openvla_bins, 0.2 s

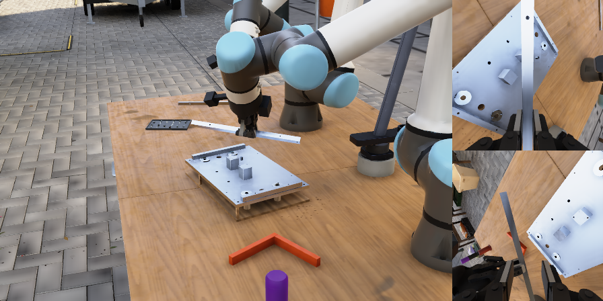R 29 -145 1351, -11 94 -32, 39 33 86, 34. L 60 -54 1263, 16 50 85, 27 -85 45, 11. Camera 1393, -4 -93 -38

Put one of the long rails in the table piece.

121 121 145 136 167 116 101 116 137 139 105 145 158 1
